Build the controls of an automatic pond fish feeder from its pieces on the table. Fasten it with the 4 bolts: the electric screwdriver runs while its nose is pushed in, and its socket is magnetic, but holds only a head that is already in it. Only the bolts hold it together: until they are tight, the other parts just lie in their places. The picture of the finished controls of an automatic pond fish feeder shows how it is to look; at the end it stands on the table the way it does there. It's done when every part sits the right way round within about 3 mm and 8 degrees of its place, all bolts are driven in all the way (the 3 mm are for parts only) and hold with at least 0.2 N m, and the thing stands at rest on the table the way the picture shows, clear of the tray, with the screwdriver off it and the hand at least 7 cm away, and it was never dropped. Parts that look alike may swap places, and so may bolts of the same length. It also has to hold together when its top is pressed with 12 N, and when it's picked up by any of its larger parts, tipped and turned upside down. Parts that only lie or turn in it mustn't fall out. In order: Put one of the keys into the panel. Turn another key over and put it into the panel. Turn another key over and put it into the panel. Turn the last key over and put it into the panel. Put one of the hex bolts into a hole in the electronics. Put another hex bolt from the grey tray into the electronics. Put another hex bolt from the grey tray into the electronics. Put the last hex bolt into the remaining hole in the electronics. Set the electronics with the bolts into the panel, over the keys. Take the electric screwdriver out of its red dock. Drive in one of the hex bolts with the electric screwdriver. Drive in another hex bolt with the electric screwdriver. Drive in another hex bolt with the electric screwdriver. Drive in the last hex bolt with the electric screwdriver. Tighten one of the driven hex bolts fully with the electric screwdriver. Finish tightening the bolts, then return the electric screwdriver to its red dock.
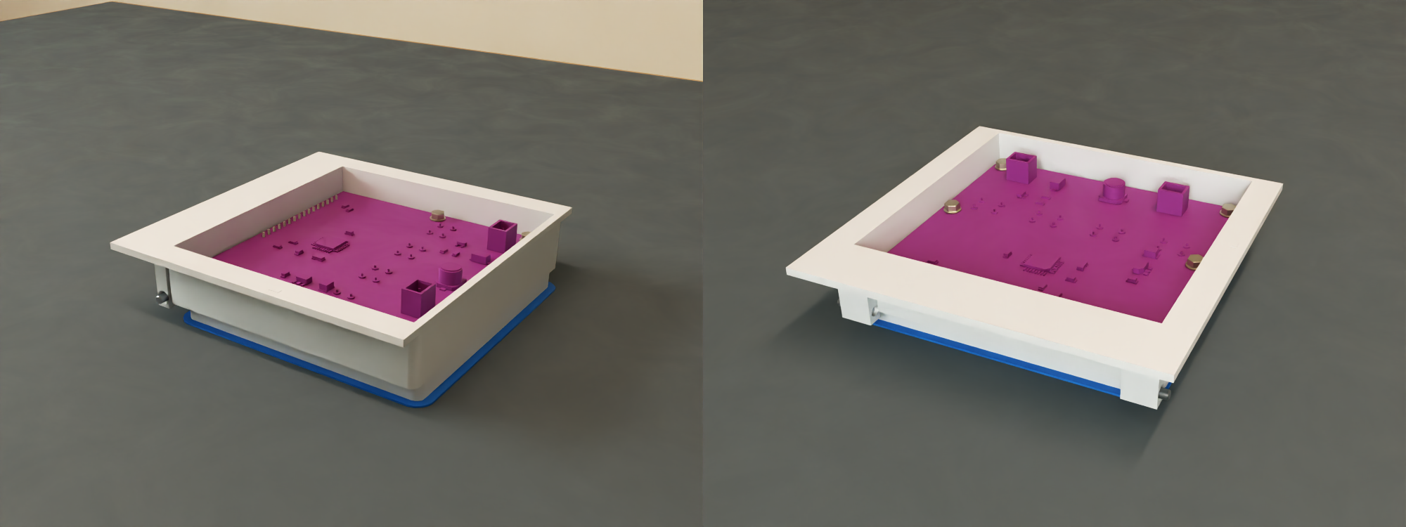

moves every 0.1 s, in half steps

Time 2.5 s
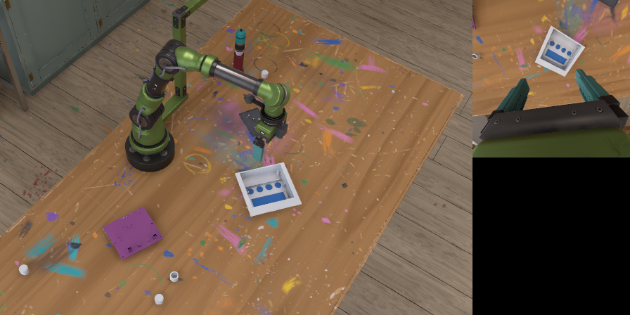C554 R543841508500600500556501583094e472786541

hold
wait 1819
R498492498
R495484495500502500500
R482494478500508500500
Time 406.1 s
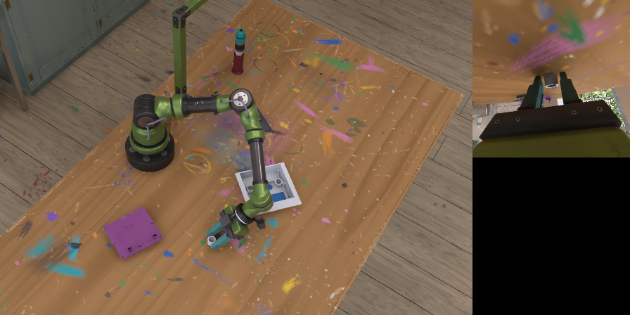C554 R505911466438575476535499407035e524839550

R502496500514502460500
R500496500520502451500
R500494500521502445500
R502494502521502445500e441414446
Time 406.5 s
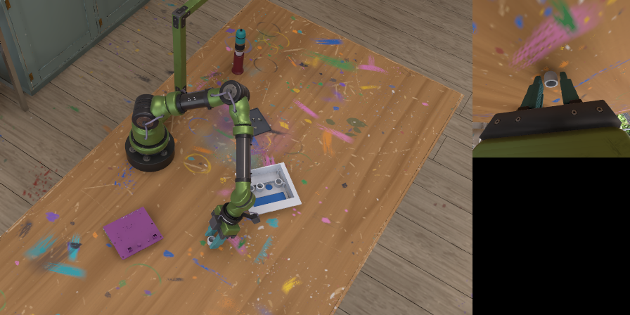C554 R505910466468594488534500406035e516821541

R502494502518502448500
R502494500514502458500
R500496500510500471484
R500498500505500487500
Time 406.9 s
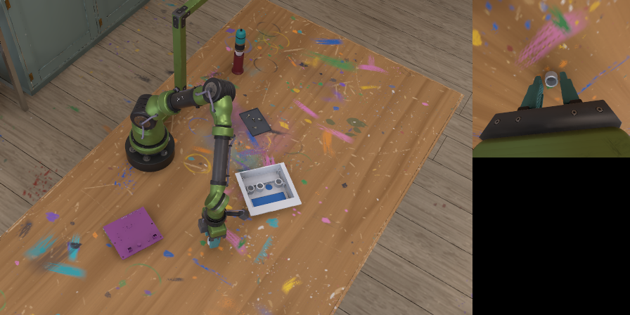C554 R505909466498600499533500406035e505809531

R500500500503500496500
hold
R500500500500500500500
R500500500
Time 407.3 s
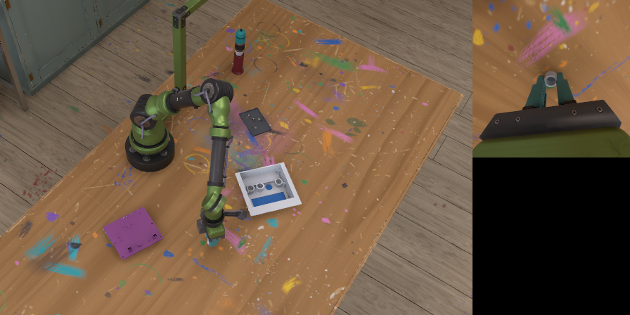C554 R505909466500600500533500406024e504808530

hold
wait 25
R500498500
R500488500
R504472503
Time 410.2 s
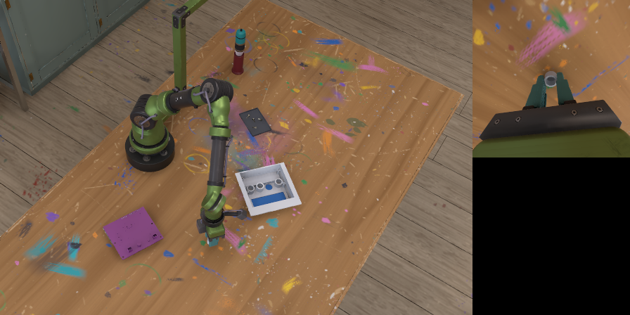C554 R505908466500600500533500406024e504808531

R512452512
R522442525
R540450544
R555466562502502500500
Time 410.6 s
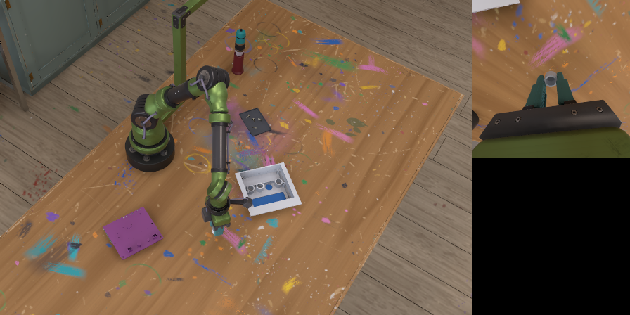C554 R510897471500600500533500406024e501802539

R564480571
R565492574502502500500
R563500575e509504559
R563504575
